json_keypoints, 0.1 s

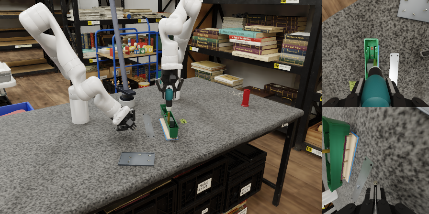R 425 -212 80, -11 65 -75, -1 -75 -66, 1. L 479 -36 217, 0 0 -100, -47 -88 0, 37. Camera 1412 -773 628, -75 55 -37, 59 81 1
{"right": {"points": [438.9, -290.6, 169.7, 425.6, -204.2, 86.8, 425.4, -220.4, 72.7]}, "left": {"points": [479.0, -36.5, 336.9, 465.1, -61.4, 216.9, 492.0, -11.5, 216.9]}}

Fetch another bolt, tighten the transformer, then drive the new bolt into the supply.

{"right": {"points": [425.7, -288.4, 166.3, 406.0, -197.2, 90.2, 411.1, -210.2, 75.9]}, "left": {"points": [478.7, -36.0, 332.6, 467.5, -56.5, 212.6, 489.8, -15.1, 212.6]}}
